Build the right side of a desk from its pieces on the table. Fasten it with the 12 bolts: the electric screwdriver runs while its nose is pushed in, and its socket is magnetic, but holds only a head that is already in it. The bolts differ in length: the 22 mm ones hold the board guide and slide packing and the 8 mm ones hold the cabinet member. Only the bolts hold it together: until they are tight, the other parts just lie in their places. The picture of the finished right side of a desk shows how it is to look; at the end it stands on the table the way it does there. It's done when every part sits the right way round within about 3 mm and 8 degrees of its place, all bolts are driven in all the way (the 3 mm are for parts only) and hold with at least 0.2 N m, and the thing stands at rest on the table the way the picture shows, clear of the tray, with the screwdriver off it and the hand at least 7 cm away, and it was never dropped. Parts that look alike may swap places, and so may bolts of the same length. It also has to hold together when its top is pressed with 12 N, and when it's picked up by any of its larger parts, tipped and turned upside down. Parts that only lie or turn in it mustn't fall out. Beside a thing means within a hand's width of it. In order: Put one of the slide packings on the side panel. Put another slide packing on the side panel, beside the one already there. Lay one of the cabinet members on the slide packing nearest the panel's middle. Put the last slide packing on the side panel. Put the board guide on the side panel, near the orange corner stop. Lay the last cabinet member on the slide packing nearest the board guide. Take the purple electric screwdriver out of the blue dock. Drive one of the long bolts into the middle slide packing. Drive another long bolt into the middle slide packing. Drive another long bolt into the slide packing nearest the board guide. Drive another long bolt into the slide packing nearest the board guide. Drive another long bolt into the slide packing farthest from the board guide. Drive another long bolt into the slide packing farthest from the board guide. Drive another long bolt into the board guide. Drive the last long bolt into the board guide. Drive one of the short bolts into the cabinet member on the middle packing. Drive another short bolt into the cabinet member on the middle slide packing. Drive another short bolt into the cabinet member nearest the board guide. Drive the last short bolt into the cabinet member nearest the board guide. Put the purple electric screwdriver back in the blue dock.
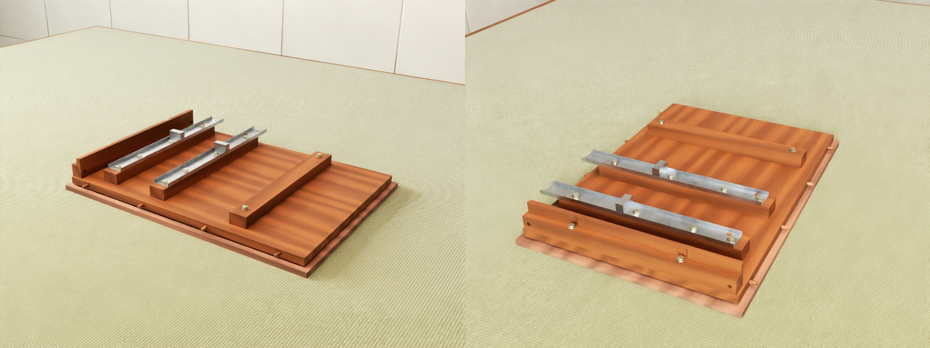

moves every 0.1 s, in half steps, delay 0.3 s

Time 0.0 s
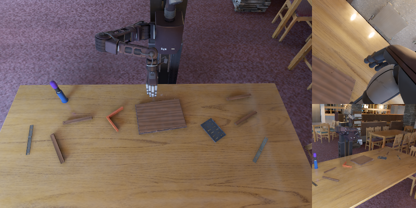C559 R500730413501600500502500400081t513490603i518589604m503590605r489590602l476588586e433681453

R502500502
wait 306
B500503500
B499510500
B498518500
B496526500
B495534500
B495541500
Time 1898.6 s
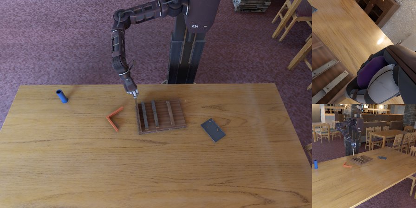C559 R472736411514599505543499410022t513520605i519554604m505556605r492536547l482535543e455673494

hold
hold
hold
hold
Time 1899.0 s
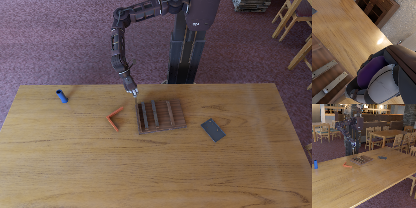C559 R472735411514599505543499410022t513520605i520554604m505556604r492536547l482535543e455673494

B501501501
B504507508
B510517520
Rm500492497 B516528532
B521537543
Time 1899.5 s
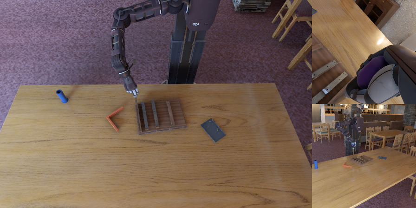C559 R473735411514599505544498410022t513520605i520554604m505556604r492536547l482535543e456673492

B525546553
B528552560
B529556565
B531559568
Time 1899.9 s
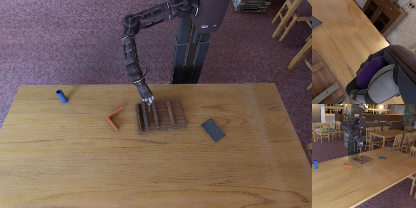C559 R505735392514599507554498416022t513520605i520554604m505556604r492536547l482535543e477672472

B531559568
B530558566
B528554562
B525547554
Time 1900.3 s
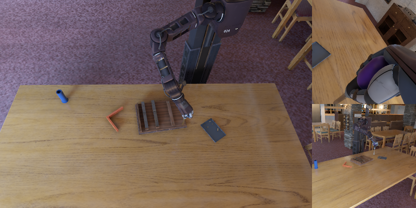C559 R558735371512599510569499428022t513520605i520554604m505556604r492536547l482535543e516673444

B521537544
B516528533
B511518521
B504507509
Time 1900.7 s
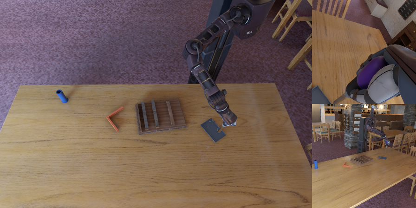C559 R607735363510599511580499440022t513520605i520554604m505556604r492536547l482535543e552673428

hold
hold
hold
hold
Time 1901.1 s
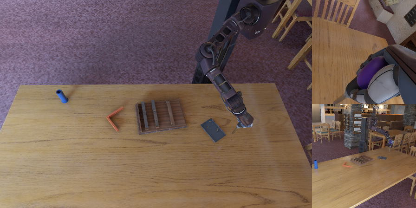C559 R617735362509599512583499444022t513520605i520554604m505556604r492536547l482535543e561673425

hold
hold
hold
hold
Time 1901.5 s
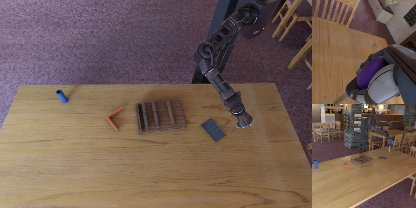C559 R617735362510599512582499443022t513520605i520554604m505556604r492536547l482535543e561673424

hold
Ri498493498
hold
hold
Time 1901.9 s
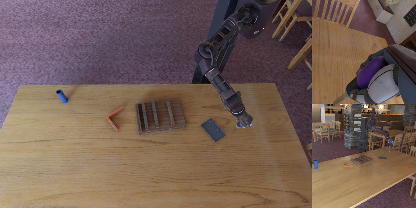C559 R617735362510599512582499443022t513520605i520554604m505556604r492536547l482535543e561673424

hold
R500498504500498500500
R498502508500494500500
R496506514500486500500
R492510520500480500500
R490514526500474500500
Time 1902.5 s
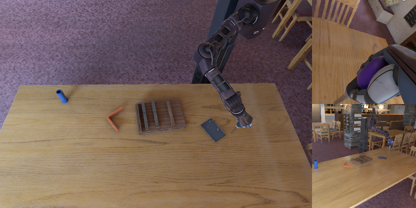C559 R617735362510599512583499445022t513520605i519554605m505556604r492536547l482535543e561673425

R488518530500470500500
R488518532500468500500
R486520532500468500500
R486522532500466500500
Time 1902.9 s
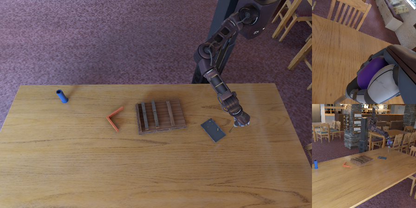C559 R614739367508599513591499459022t513520605i519554605m505556604r492536547l482535543e561674425

R486524532500466500500
R488532528500470500500
R492540524500476502500
R494546518500484502500
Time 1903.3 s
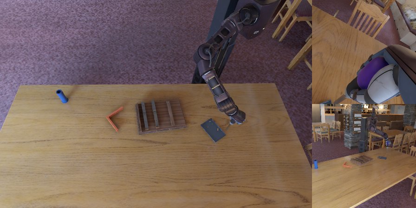C559 R611743373505599514598498481022t513520605i519554605m505556604r492536547l482535543e561675425

R498548512500490502500
R500538508
R500528504500498500500
R500512502
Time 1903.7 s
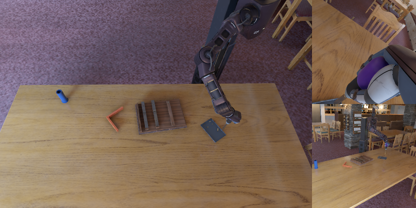C559 R610752376502599515600499493022t513520605i519554605m505556604r492536547l482535543e563680424

hold
hold
hold
hold
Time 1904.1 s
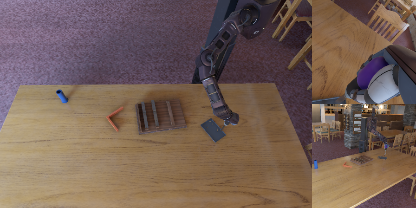C559 R610756376502599515600499494022t513520605i519554605m505556604r492536547l482535543e565682423

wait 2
R502498502e500512504
Re498522510
Re498526512
Ri500493498e498526512
Re500528512
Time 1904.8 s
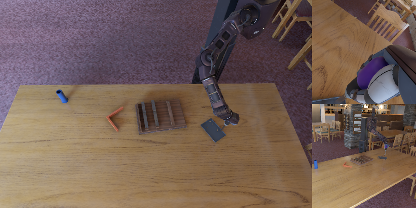C559 R610756376502599515600499494022t513520605i519554605m505556604r492536547l482535543e565684424

Re500530512
Re502530512
Re504534514
Re508536514
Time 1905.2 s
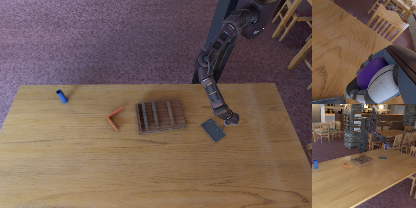C559 R610757376502599515600499494022t513520605i520553605m505556604r492536547l482535543e564689427

hold
Re506516506
hold
hold
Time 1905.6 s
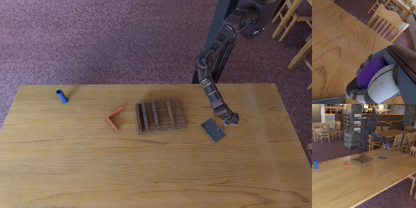C559 R610757376502599515600499494022t513520605i520553605m505556604r492536547l482535543e565695429

hold
hold
hold
hold
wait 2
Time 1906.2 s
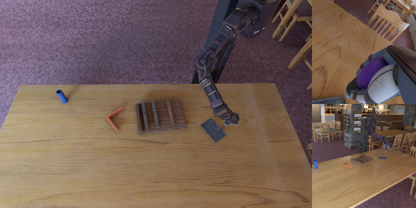C559 R610757376502599515600499494022t513520605i520553605m505556604r492536547l482535543e566696430

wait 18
Rt502518495
hold
hold
hold
hold
hold
hold
hold
hold
hold
hold
hold
Rt501518495
hold
hold
hold
hold
hold
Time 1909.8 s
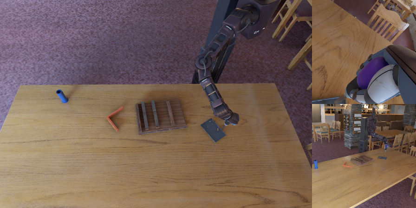C559 R610757376502599515600499494022t513520605i520553605m505556604r492536547l482535543e566696430

Ri498493497
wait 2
Ri499493498
R500498502
R498498502
R496500504
R494500504
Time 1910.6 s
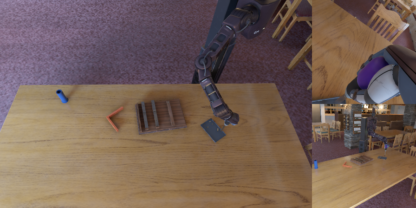C559 R610757376502599515600499494022t513520605i519554604m505556604r492536547l482535543e566696430

R494502506
R492502506
R492502506
R490502504
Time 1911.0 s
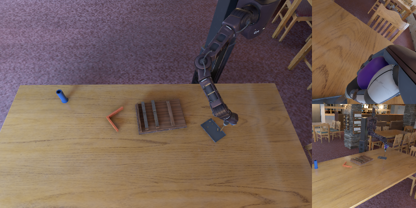C559 R608758377502599515600499494022t513520605i519554604m505556604r492536547l482535543e565696430

R492504504
R492504506
R494504506
R496502504
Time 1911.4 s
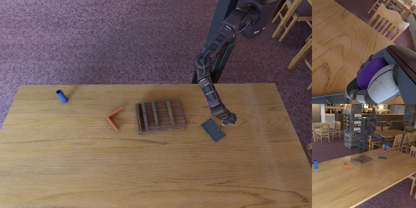C559 R606758377502599515600499494022t513520605i519554604m505556604r492536547l482535543e565696431

R500502502
R502502502
R502502502
R500502502
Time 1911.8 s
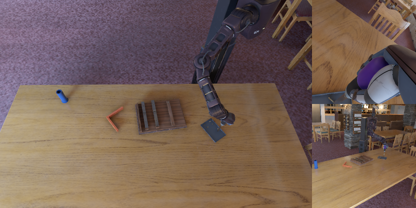C559 R605760378502599515600499494022t513520605i519554604m505556604r492536547l482535543e564696431

hold
R502500502
R502500502
R502502502
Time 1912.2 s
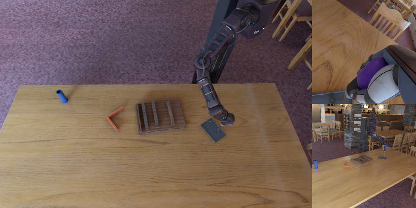C559 R605761378502599515600499494022t513520605i519554604m505556604r492536547l482535543e565697431

Rt500518495
R502496502
hold
Rt501518495
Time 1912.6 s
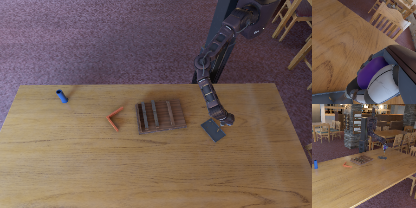C559 R605761378502599515600499494022t513520605i519554604m505556604r492536547l482535543e565697431

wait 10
Rt502518495
hold
hold
hold
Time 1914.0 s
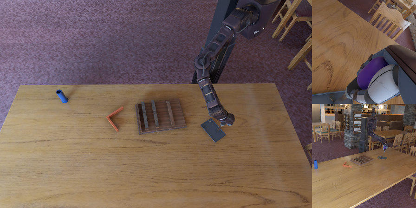C559 R605761378502599515600499494022t512520605i519554604m505556604r492536547l482535543e565697431

R502498502
hold
R500500502i500493498
R500500502
R502496502
hold
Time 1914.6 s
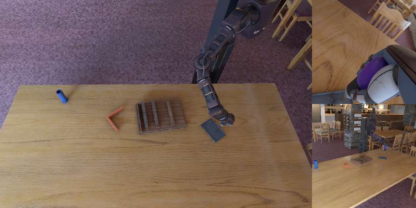C559 R605761378502599515600499494022t513520605i519554604m505556604r492536547l482535543e565697431

hold
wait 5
R500498500500508500500
R498498494500524500500
R496498488500536500500
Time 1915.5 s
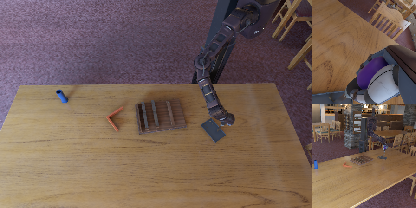C559 R605761378502599515600499494022t513520605i520553604m505556604r492536547l482535543e565697431

R494498484500542500500
R496498484500542500500
R496498486498542500500
R494498484498542500500
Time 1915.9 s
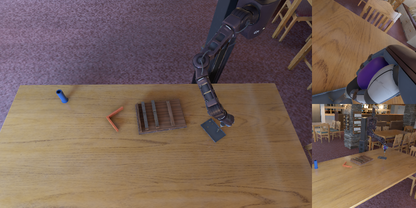C559 R605761375505599515596499474022t513520605i520553604m505556604r492536547l482535543e562696433

R494498482500542500500
R496498484500542500500
R498498494498540500500
R500498500498540500500
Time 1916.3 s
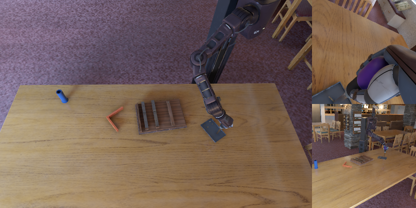C559 R603761371510599513583499445022t513520605i520553604m505556604r492536547l482535543e559694436

R502498500500542500500
R504498500500542502500
R504498500500542502500
R504498502500540500500
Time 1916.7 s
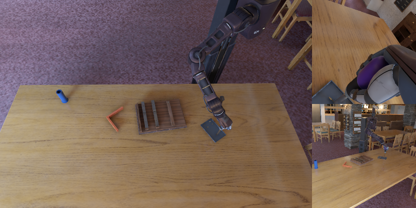C559 R603761370513599509565499424022t513520605i520553604m505556604r492536547l482535543e555689437

R504498502500542498500
R502498502500542498500
R504498502500542500500
R506498502500542500500
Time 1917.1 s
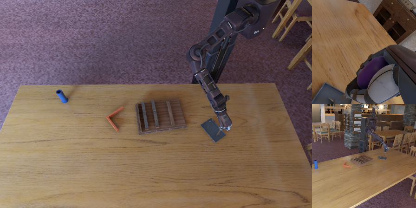C559 R603761370514599506545499411022t513520605i520553604m505556604r492536547l482535543e554684436

R510498504500540500500
R514498506500536500500
R516498510500532500500
R522498512500530502500
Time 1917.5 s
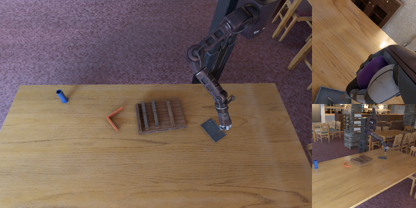C559 R604761370516599502519499402022t513520605i520553604m505556604r492536547l482535543e554690440

R524498514500530502500
R524496516498530500500
R522496516498532500500
R522498514500532500500
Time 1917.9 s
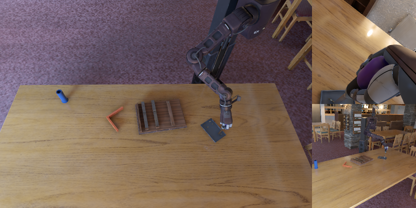C559 R608761372515599498495499400022t513520605i520553604m505556604r492536547l482535543e556699444

R522498514500530500500
R522498512500528500500e528532500
R522498512500528500500
R520496504500522500500
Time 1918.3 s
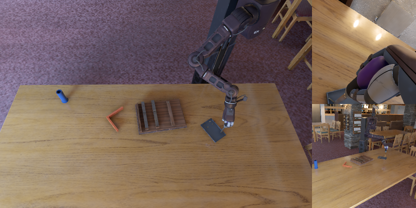C559 R611761374515599495476499403022t513520605i520553604m505556604r492536547l482535543e561708446

R518498494500512500500m500491497
R514500490
Rt503517496
hold
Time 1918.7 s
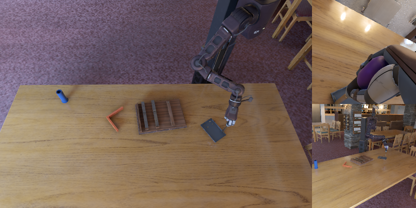C559 R615761375514599493462499407022t512520605i520553604m505556604r492536547l482535543e567713445

hold
R502498502500500500500
hold
hold
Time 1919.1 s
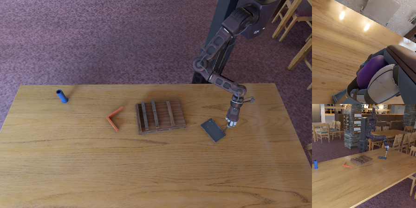C559 R616761374514599493462499407022t513520605i520553604m505556604r492536547l482535543e568714445

hold
hold
hold
hold
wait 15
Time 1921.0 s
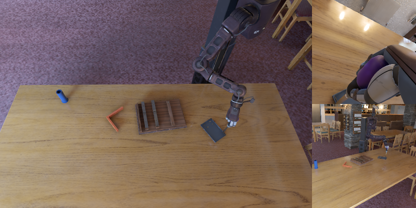C559 R616761374514599493462499407022t513520605i520553604m505556604r492536547l482535543e568714445

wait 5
Rt503517495
hold
hold
Ri498492497
hold
hold
Rt502517495m500491496
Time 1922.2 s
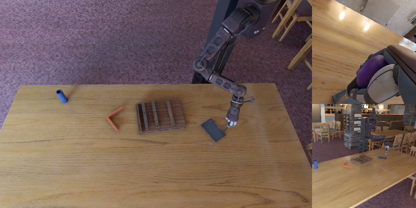C559 R616761374514599493462499407022t514521605i520554604m505556604r492536547l482535543e568714445

hold
Ri499493498
hold
hold
hold
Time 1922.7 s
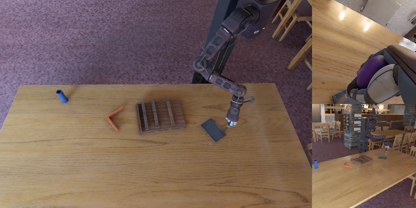C559 R616761374514599493462499407022t514520605i519554604m505556604r492536547l482535543e568714445

Rt501517496m500491497
R502496500
R502494500
R502492502t500517495
R500488502
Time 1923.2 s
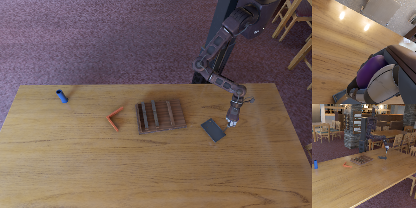C559 R616761374514599493462499407022t514520605i519554604m505556604r492536547l482535543e568714445

R496488500500500498500
R492486498500500496500
R490490498500500496500
R488490496500500496500
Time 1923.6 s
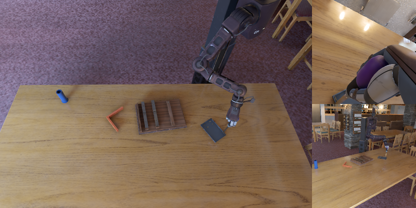C559 R615759374514599493462499407022t514520605i519554604m506556604r492536547l482535543e567713444

R488494496500500496500
R490496500498500496500
R494496502
R496496500500500498500
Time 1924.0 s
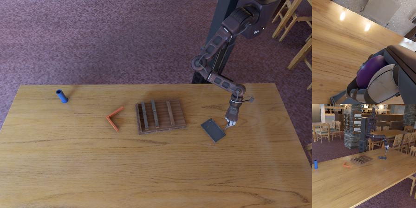C559 R613758373517598493462500407022t513520605i519554604m506556604r492536547l482535543e565711445

hold
hold
hold
hold
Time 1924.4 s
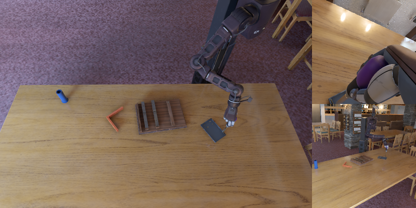C559 R612758372519598493462501407022t513520605i519554604m506556604r492536547l482535543e564710445

hold
Rt500517495
R502498502
hold
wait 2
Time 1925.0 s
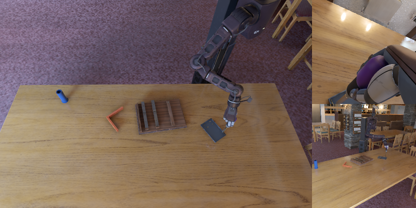C559 R612758372519598493462501407022t513520605i519554604m506556604r492536547l482535543e564710445

hold
hold
hold
hold
hold
hold
hold
hold
hold
Rt501517495
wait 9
Rt502517495
hold
hold
hold
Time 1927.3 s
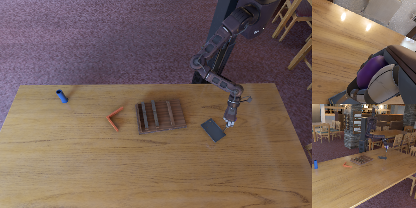C559 R612758372519598493462501407022t513520605i519554604m506556604r492536547l482535543e564711445

Ri500493498
hold
Rt501517495
Ri499494498
hold
